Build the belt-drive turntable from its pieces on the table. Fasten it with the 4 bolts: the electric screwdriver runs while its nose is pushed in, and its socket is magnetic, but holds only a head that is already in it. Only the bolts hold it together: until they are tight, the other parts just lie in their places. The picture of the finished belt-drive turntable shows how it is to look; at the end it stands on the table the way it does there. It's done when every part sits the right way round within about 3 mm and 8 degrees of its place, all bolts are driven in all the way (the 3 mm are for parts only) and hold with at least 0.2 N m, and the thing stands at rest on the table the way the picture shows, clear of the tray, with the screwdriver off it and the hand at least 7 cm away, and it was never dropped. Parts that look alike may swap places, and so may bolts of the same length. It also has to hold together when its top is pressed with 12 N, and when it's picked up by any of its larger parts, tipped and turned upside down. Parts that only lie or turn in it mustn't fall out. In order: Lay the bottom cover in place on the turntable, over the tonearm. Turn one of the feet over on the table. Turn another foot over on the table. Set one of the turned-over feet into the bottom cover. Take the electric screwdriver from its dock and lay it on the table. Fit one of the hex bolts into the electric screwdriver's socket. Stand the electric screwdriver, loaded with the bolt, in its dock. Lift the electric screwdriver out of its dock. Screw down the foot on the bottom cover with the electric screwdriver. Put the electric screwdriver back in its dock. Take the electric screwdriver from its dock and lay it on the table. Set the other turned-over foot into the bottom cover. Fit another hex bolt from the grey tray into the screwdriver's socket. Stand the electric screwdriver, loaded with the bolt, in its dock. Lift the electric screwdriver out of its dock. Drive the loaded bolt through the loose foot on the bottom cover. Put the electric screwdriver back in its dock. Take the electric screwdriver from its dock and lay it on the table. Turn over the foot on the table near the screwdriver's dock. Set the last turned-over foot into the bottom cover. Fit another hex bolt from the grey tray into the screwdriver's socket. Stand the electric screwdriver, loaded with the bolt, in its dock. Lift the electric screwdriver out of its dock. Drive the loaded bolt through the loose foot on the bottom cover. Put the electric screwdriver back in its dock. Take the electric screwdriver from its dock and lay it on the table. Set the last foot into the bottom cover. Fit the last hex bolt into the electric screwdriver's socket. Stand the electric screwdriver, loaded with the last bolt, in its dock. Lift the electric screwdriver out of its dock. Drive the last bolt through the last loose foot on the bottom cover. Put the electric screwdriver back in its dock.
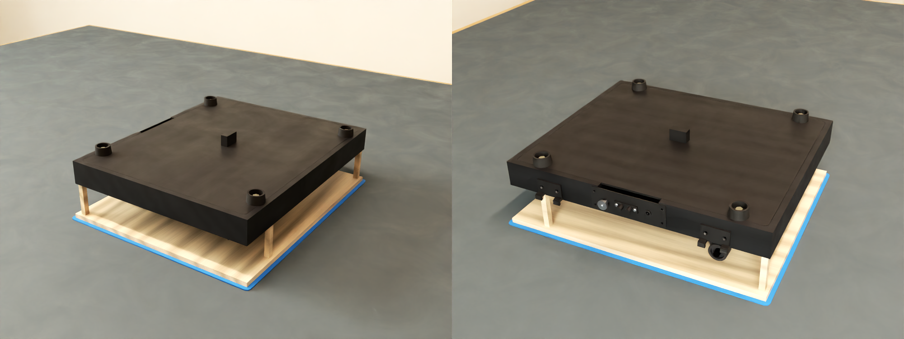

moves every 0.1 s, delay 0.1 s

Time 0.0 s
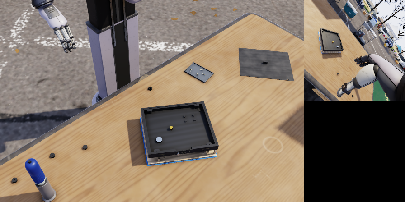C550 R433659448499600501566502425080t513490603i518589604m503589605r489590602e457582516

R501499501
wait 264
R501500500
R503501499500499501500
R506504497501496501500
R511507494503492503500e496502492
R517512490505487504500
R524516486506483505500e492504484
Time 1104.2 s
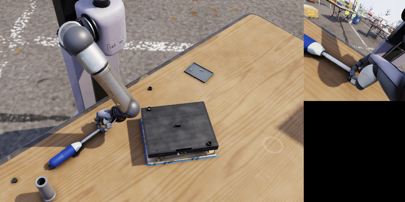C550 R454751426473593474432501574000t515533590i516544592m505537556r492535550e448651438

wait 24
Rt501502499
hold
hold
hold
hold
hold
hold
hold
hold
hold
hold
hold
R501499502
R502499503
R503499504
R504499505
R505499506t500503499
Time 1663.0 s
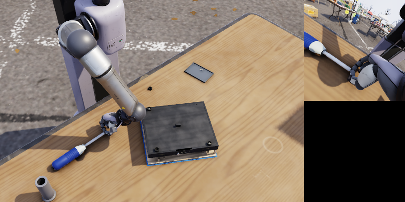C550 R460752422473593474433501574000t515533590i516544591m506537556r491535550e450654436

Ri500497499
R499499502
R499499502
R499499502
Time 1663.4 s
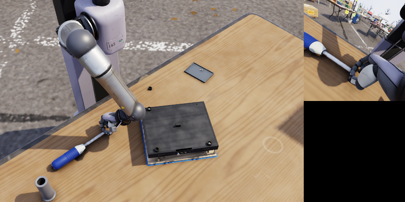C550 R459751423473593474433501574000t515533590i516544592m506537556r491535550e450653436

R499499502
R499499502
R499499502
hold
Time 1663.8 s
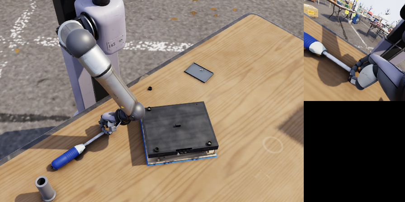C550 R459751423473593474433501574000t515533590i516544592m506537556r491535550e450653436

hold
hold
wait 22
Ri501497498
hold
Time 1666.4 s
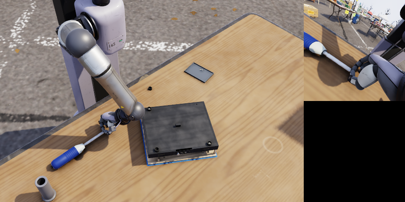C550 R459751423473593474433501574000t515533590i516544592m506537556r491535550e449653436

hold
hold
hold
hold
hold
hold
hold
hold
hold
hold
Rt501503499
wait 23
Rt501503498
hold
hold
hold
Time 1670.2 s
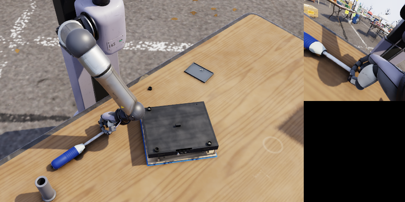C550 R459751423473593474433501574000t515533591i516544592m506537556r491535550e449653436

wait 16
R500500502
R501500503
R503499503
R504499504
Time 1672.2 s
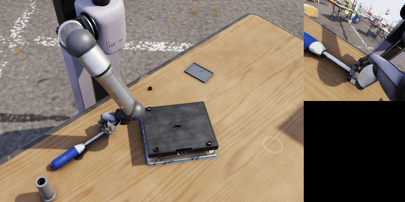C550 R459751423473593474433501574000t516533590i516544592m506537556r491535550e450653436

R506499505
R506499505
R506499506
R505499505
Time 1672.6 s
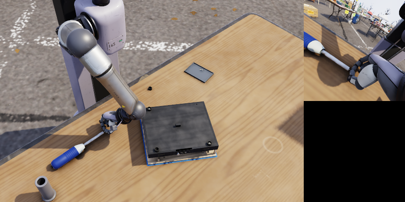C550 R460751424473593474433501574000t516533590i516544592m506537556r491535550e451653437

hold
R502499503t499502499
hold
hold
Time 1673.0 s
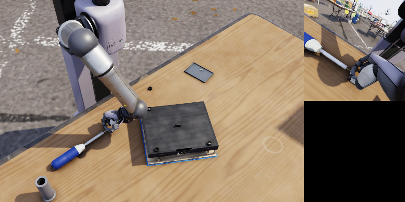C550 R461751425473593474433501574000t515534590i517543591m506537556r491535550e451653437

hold
hold
hold
hold
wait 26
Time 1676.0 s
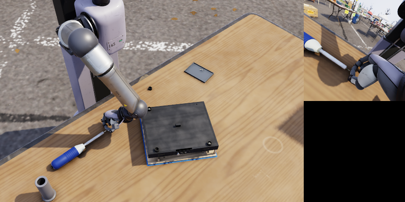C550 R461751425473593474433501574000t515534590i517543591m506537556r491535550e451653437

hold
hold
hold
hold
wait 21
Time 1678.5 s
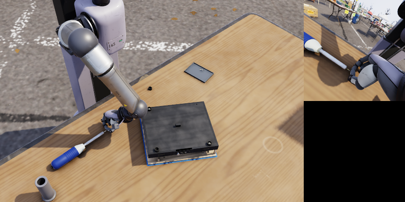C550 R461751425473593474433501574000t515534590i517543591m506537556r491535550e451653437

hold
hold
hold
hold
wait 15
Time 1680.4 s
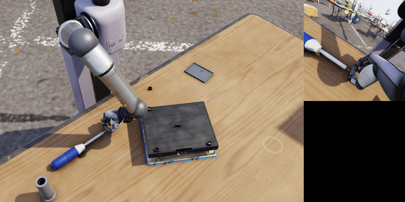C550 R461751425473593474433501574000t515534590i517543591m506537556r491535550e451653437

hold
hold
hold
hold
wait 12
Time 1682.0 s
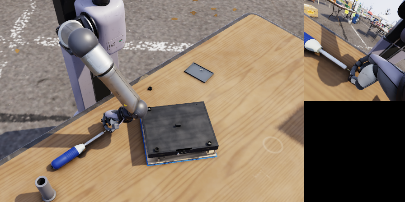C550 R461751425473593474433501574000t515534590i517543591m506537556r491535550e451653437

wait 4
R501494501t500499500i500501500m500500501r500500501
R501487502t499492502i498510501m499500504r500499503
R502475503t499487500i498516501m499500505r500499505
R502464504t499486501i498515500m500500505r500499505
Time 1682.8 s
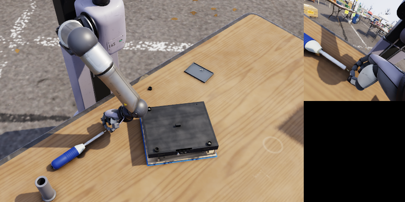C550 R461749425473593474433501574004t514528591i515552592m505536559r492534553e450651438

R502452504m500500502
R502444503t500495500m500500502
R501443502m500500501
R500447502e483473520
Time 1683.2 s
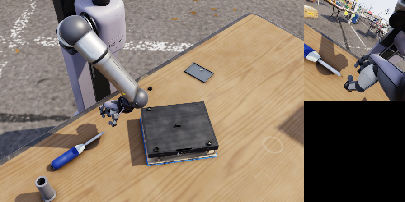C550 R462733426474593474433502574017t514518591i514560591m505536562r492534556e444643443

R500456501
R500466500
R501478500
hold
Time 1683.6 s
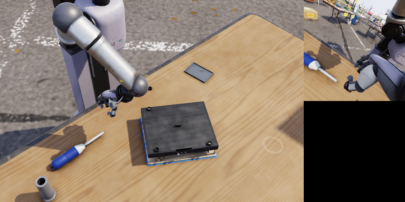C550 R462722426473593474433501574018t514518591i514560591m505536562r492534556e441637447

hold
hold
hold
R500499501
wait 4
Ri499501501
Rt500497505i499505507m500500507r500500502
Rt500488512i500515513m499508525r500498516
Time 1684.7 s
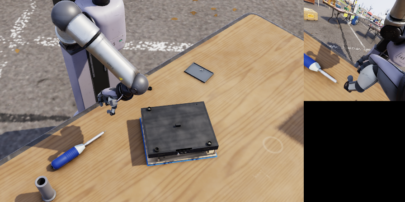C550 R462721426473593474433501574018t514518591i514561592m505536563r492534556e440637447

Rt502477513i502523511m498531539r498516538
Rt501475507i504521505m498550533r498544543
Rt498484501m499545516r498556528
Rt497493498i503504499r500535509
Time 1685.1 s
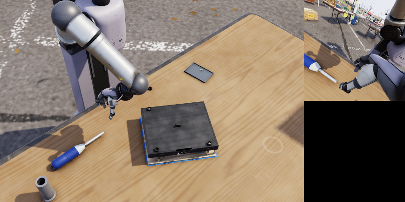C550 R462721426473593474433501574074t515493604i516587605m503573605r489559601e440637447

Rt498498499r500516499
Rr500508498
Ri500501500
hold
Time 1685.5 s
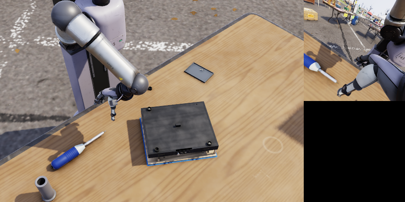C550 R462721426473593474433501574080t513490603i518589604m503589605r489588602e440637447

hold
B499499500
B494494500
B485485500
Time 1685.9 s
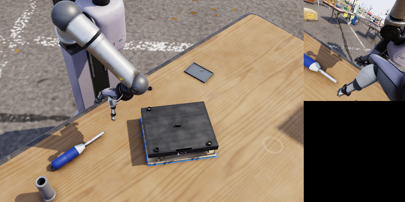C550 R462721426473593474433501574080t512490603i518589604m503589605r489590602e439637447

B475475500
B466466500
B460459500
B456455500
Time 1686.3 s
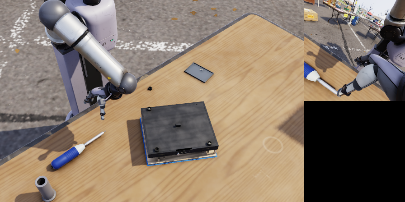C550 R446721427473593474433501574080t512490603i518589604m503589605r489590602e421636449

B455454500
B456456500
B460460500
B467467500
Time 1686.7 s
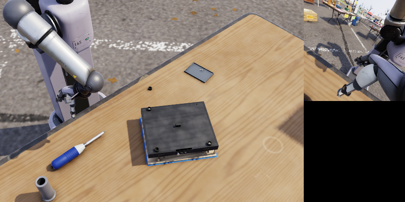C550 R420721429473593474433501574080t512490603i518589604m503589605r489590602e396637450

B476476500
B486486500
hold
hold
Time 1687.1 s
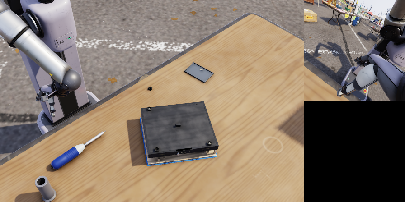C550 R407721430473593474433501574080t512490603i518589604m503589605r489590602e387637451

hold
hold
hold
hold
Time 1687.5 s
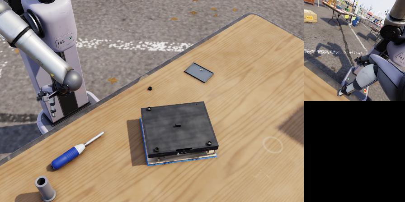C550 R408721430473593474433501574080t512490603i518589604m503589605r489590602e387637451

hold
hold
hold
hold
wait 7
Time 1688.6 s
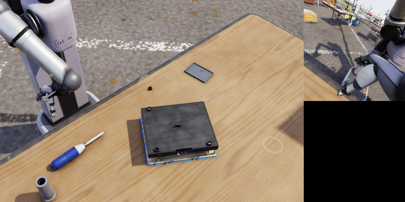C550 R408721430473593474433501574080t512490603i518589604m503589605r489590602e387637451

hold
R500500500499501500500
R500500499497502500500
R501502497494505499500e496502497
R501503495490507499500e493503494
R501504493487511498500e489505491
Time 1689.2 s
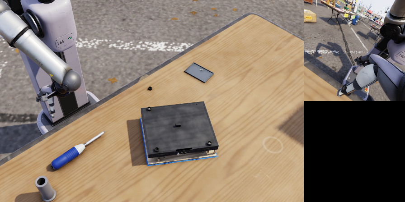C550 R408721429473592471436505577080t512490603i518589604m503589605r489590602e386637450

R501506491484514497500e487506490
R502507489480518496500e485508489
R503508488478522495500e483510488
R504509486475526494500e481511487
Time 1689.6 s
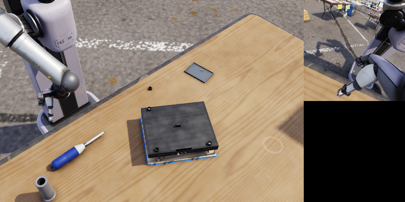C550 R409723425470586459450522584080t512490603i518589604m503589605r489590602e382639447

R505510485474530492500e479513486
R506510485473534490500e476514486
R507511485472538487500e474516486
R509511485473542485500e472517486
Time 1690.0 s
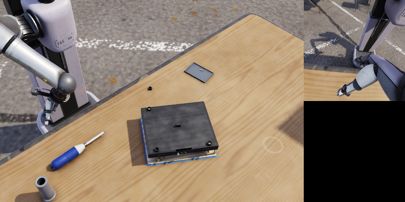C550 R410726420462576448482549585080t512490603i518589604m503589605r489590602e375643443

R510511485474546483500e471519486
R512510485476549480500e470521487
R514510485478552478500e469522488
R516509486480554476500e469523490
